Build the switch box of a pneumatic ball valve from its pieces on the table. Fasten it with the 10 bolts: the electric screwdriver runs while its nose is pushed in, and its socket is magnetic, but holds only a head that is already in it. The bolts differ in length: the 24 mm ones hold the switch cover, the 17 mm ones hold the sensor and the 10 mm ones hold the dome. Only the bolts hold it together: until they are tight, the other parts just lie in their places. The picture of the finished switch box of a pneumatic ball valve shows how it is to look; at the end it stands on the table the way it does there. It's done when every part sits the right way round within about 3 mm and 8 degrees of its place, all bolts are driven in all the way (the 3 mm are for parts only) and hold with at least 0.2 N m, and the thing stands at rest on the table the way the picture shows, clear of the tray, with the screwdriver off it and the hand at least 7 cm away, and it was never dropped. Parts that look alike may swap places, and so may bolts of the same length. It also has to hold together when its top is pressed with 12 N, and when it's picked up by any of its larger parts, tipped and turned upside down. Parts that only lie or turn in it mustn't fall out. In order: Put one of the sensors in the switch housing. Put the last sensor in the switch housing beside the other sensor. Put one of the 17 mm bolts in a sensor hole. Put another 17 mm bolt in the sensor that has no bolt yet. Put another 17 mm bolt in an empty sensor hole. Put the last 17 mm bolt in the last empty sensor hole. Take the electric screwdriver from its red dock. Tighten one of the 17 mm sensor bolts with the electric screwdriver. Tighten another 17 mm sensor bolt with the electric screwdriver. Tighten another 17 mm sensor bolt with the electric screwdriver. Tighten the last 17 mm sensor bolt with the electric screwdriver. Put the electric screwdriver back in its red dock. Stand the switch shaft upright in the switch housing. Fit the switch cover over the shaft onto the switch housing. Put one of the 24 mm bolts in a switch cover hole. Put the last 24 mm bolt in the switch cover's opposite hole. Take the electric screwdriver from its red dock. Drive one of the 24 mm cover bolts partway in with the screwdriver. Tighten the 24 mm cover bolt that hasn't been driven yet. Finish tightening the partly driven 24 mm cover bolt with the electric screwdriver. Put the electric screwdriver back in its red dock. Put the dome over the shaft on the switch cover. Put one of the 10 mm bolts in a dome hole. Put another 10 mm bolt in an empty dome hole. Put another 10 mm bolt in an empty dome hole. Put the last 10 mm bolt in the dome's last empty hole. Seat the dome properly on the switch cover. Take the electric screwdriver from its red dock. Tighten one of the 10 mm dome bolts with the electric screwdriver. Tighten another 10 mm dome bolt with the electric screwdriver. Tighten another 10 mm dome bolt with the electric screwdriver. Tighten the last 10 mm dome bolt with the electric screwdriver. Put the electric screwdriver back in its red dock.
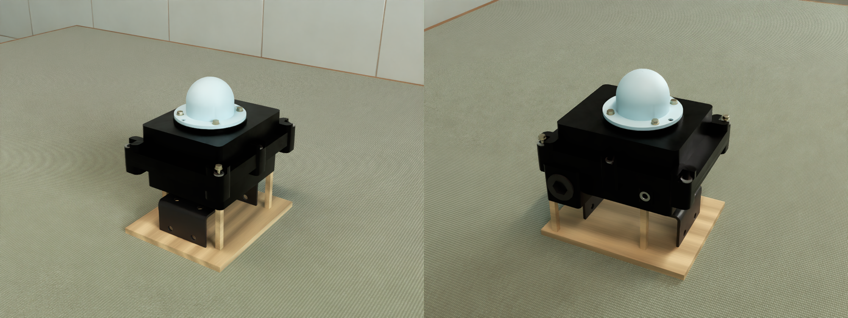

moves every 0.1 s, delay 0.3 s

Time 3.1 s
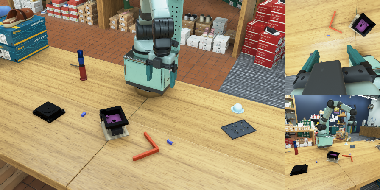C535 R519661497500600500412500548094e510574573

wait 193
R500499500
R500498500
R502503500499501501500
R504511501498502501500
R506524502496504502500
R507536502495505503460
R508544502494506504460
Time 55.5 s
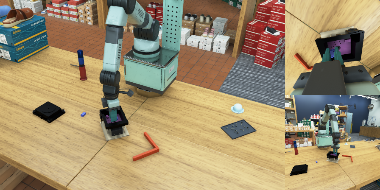C535 R464727517500600500467500594016e478596554

R500505500
R500506500
R500506500
R500506500
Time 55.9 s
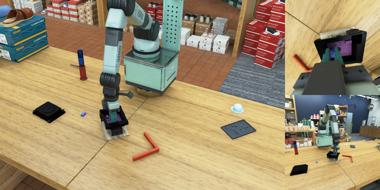C535 R464729518500600500467500594016e477598552

R500505500
R500505500
R500505500
R500504500
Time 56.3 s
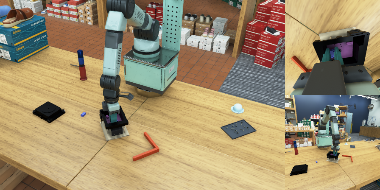C535 R464732518500600500467500594016e477600551

R500500500
hold
hold
hold
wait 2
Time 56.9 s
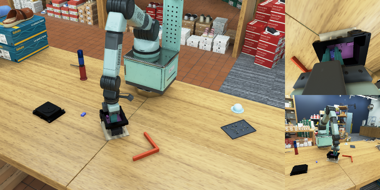C535 R464732517500600500467500594016e477600551

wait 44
R500500500500500500515
R500500500500500500504
R500499500
R500497499
R500494500
R499489500
R499484500
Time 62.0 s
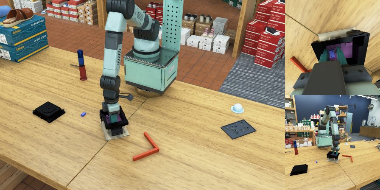C535 R464732517500600500467500594020e477600551

R500482500
R499480501
R495481504500497500500
R488483510500494500500
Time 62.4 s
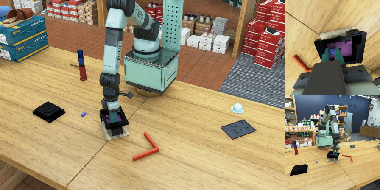C535 R464727517500600500467500594020e478595554

R478488517500490500500
R470493523500486500510
R462497528500483500500
R458500532500482500500
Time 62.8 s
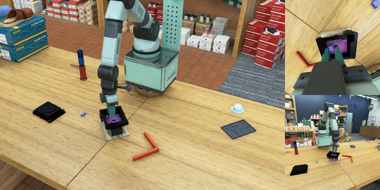C535 R462719519500600500463500593020e477591559

R459500532500482500500
R459501532500481500500
R461506530500481500500
R466514528500482500500
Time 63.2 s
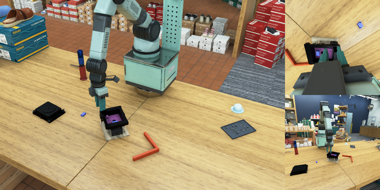C535 R446718531500600500442500582030e465589568

R471525526501483500500
R478534522501484500500
R483538520500485500500
R488535516500488501500
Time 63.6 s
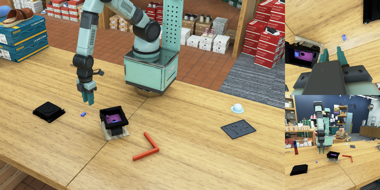C535 R430721544500600499422500563030e452591578

R492525511500492501500
R496513506500495500500
R498505503
hold
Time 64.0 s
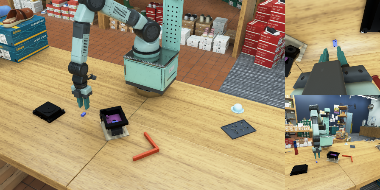C535 R422737553500600500410500543030e440604578

R500500500
hold
hold
hold
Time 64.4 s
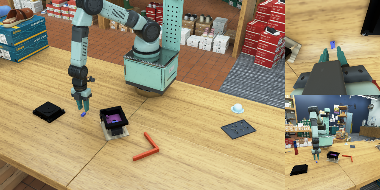C535 R421739554500600500408500540030e439605579

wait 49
R500503500
R500506500
R500510501500499500500
R500512501
R500513500
R500511500
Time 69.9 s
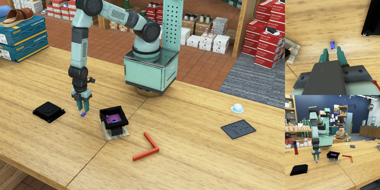C535 R421742554500600500408500540030e438607578

R500508500
R500505500
hold
R499501500
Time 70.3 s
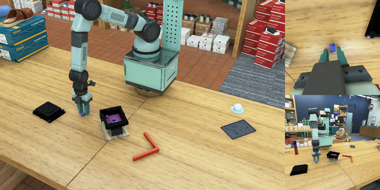C535 R421746555500600500408500539030e437610576

hold
hold
hold
hold
hold
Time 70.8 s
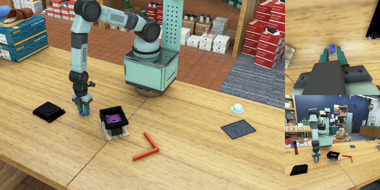C535 R421747555500600500408500539030e437611576

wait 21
R500500500500500500470
hold
hold
hold
hold
hold
hold
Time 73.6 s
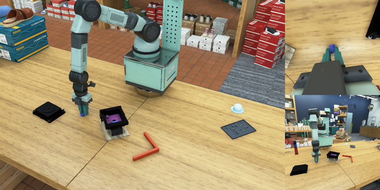C535 R421747555500600500408500539016e437611576

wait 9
R500498500
R501495499500499500500
R503489497500497500500
R505481495500495500500
R509470491500492500500
R512462486500489500500
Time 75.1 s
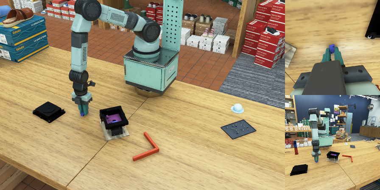C535 R421744554500600500407500538016e438609576

R515460482500486500500
R518461479500485500500
R524470478500484500500e516481504
R532480475500483499500
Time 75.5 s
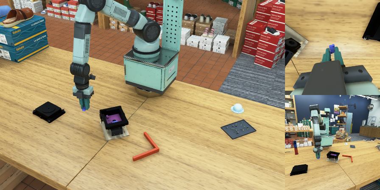C535 R425732549500600500403500525016e442601578

R536490473501483499500
R540496470500482500500
R539501470500482500500
R536504472500483500500
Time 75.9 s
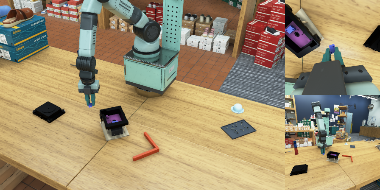C535 R439720538500600500400500498016e452591578

R531506477500486500500
R525507483499489500500
R516508489499493500500
R507507495500497500500
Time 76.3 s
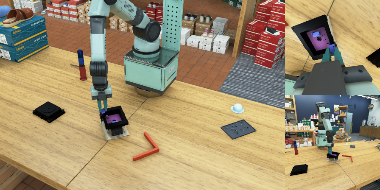C535 R454721526500600500404500473016e459593569

R502505499
hold
hold
hold
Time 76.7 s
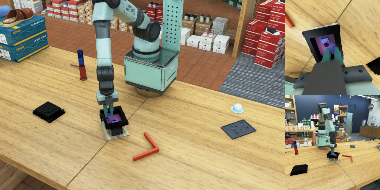C535 R459724523500600500406500467016e460595565

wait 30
R500501500
R500503500
R501505500
R501506500
R500506500
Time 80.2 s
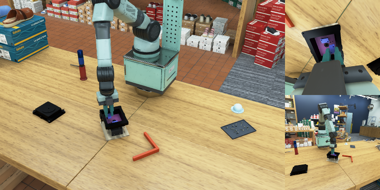C535 R459724523500600500406500467016e460595565

R500505501
R500505501
R500506500
R500506500
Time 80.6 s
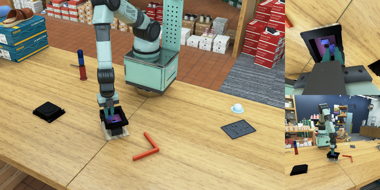C535 R459727523500600500405500467016e460597563

R501506500
R500505500
R500505499
R500506499
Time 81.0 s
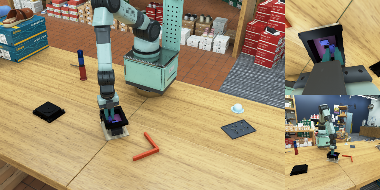C535 R459730524500600500406500467016e460599561

R500506500
R500505501
hold
R500500500
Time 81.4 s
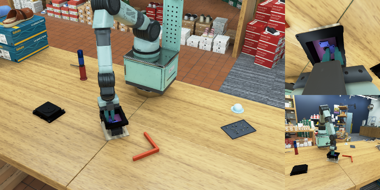C535 R459732523500600500406500467016e460600560

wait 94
R500500501500500500515
R500500501500500500504
R500499501
R500497501
R499494500
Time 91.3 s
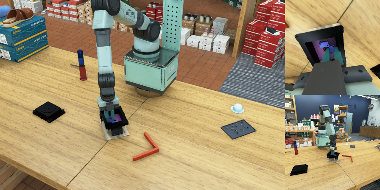C535 R459732523500600500405500467016e460600560

R501490500
R500485500
R500482500
R502482500
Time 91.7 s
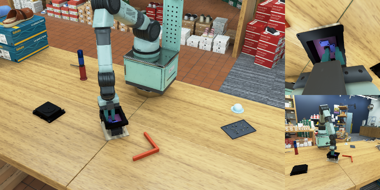C535 R459730524500600500405500467020e460599561

R507483499
R514487499501499500500
R526492498
R537497497501499500540
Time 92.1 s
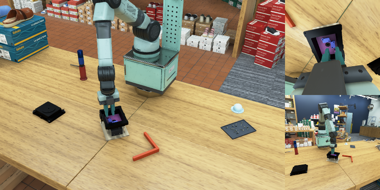C535 R460723524500600500405500467020e461595565

R546501497502500501540
R552504497502500501540
R553505497502499500540
R553505497502499500540
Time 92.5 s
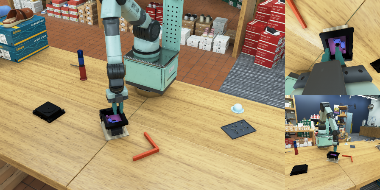C535 R475720522499600502406500466022e472591562

R554506497502499501540
R552506497502499501529
R553506497502499500500
R552506496502499500500
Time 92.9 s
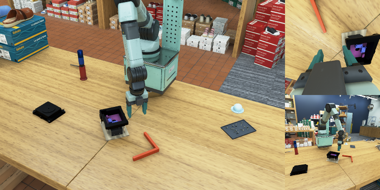C535 R495722521498600504406500465073e483591556

R553506496
R554506496502499501500
R554505495e530513490
R553505496502499500500
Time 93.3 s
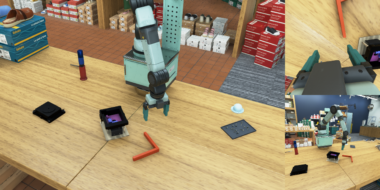C535 R521725520497600507407500464094e503595549

R553506497502499500500
R555506497502499501500
R553506497
R554505497501499500500
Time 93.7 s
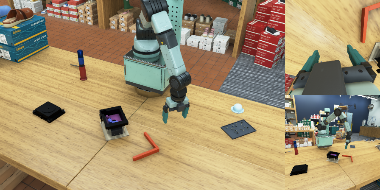C535 R541727518496599510407500463094e512599546

R552505497502499500500
R552504496502499500500
R552504496502499501500
R553504497
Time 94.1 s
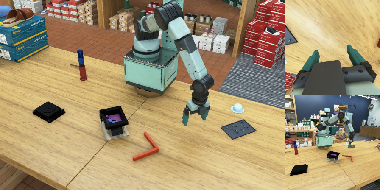C535 R565729517495599513408500462094e527607544

R555505498501499500500
R554506497502499500500
R554506496502499501500
R553506496501499501500
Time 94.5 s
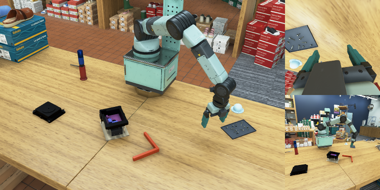C535 R591732515493599515408500460094e545621544

R548506497501499500500
R539506498
R527504498500500500500
R517502498500500500500
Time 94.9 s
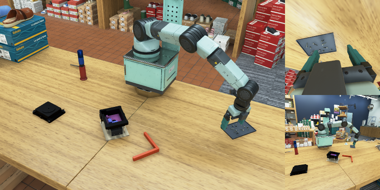C535 R613734514491598519409500459094e560640548

hold
hold
hold
hold
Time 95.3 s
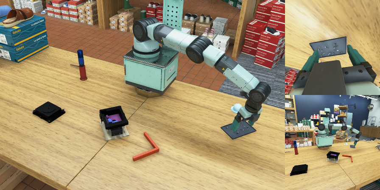C535 R621735514491598519409500459094e566651552

R500500500
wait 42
R500499501502501499500
R500497502504503497500
R499496503506506495500
R498494504508508493460
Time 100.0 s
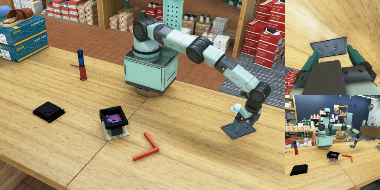C535 R621735514492598519409500459094e566651551

R498493506510510492460
R498492506511512491460
R497494506511513492460
R497495504511513492460
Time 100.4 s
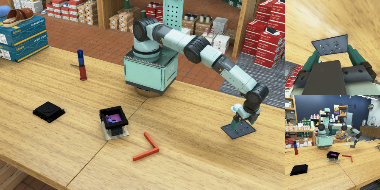C535 R620733515502596529406511468092e560647547

R498497505511513492468
R499498505511513493500
R499499504510514494500
R499500504510515494500
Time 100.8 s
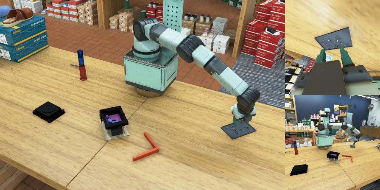C535 R619731518520589542404526489034e550645541

R498500504510515494500
R498501503510515495500e474502489
R498501503509516496500
R498501503509516497500
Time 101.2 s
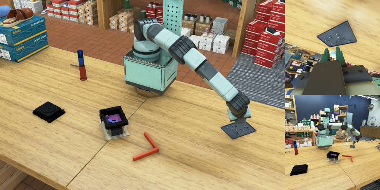C535 R619730520537579549407535514024e541644536

R498500502509516497500
R497501501509516498500
R497501501509516498500
R497502502509516499500
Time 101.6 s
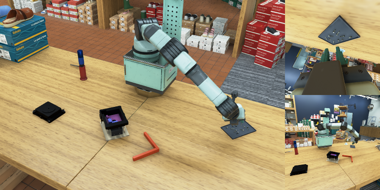C535 R618731521553570548416536540024e531645533

R497502502509516499500
R497502501509516500500
R497503501509516501500
R497504501509516501500
